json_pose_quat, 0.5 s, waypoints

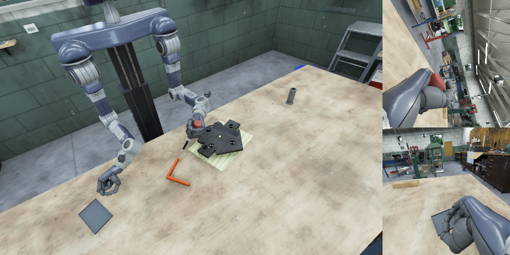R 448 -348 103, 60 -36 -72, -36 -92 16, 0, tips 18 39 106, 19 51 107, 7 45 62, -10 43 56, -22 42 51. L 509 38 321, 17 -94 29, -96 -9 27, 0, tips 37 -64 103, 20 -35 72, 6 -34 72, -9 -29 68, -20 -28 67. Base. Camera 1006 -148 829, -67 30 -68, 50 86 -12
{"right": {"position": [0.448, -0.348, 0.103], "rotation": [0.141, 0.915, -0.142, 0.349], "gripper": 0.000, "thumb": [0.018, 0.039, 0.106], "index": [0.019, 0.051, 0.107], "middle": [0.007, 0.045, 0.062], "ring": [-0.010, 0.043, 0.056], "little": [-0.022, 0.042, 0.051]}, "left": {"position": [0.509, 0.038, 0.321], "rotation": [0.598, 0.507, -0.313, 0.536], "gripper": 0.000, "thumb": [0.037, -0.064, 0.103], "index": [0.020, -0.035, 0.072], "middle": [0.006, -0.034, 0.072], "ring": [-0.009, -0.029, 0.068], "little": [-0.020, -0.028, 0.067]}, "base": [0.000, 0.000, 0.000]}

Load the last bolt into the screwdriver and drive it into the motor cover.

{"right": {"position": [0.445, -0.271, 0.104], "rotation": [0.157, 0.899, -0.037, 0.407], "thumb": [0.019, 0.043, 0.104], "index": [0.020, 0.047, 0.105], "middle": [0.007, 0.044, 0.063], "ring": [-0.010, 0.043, 0.055], "little": [-0.021, 0.041, 0.051]}, "left": {"position": [0.583, -0.040, 0.330], "rotation": [0.671, 0.503, -0.242, 0.488], "thumb": [0.034, -0.074, 0.097], "index": [0.021, -0.043, 0.053], "middle": [0.005, -0.044, 0.054], "ring": [-0.010, -0.042, 0.049], "little": [-0.022, -0.039, 0.049]}}
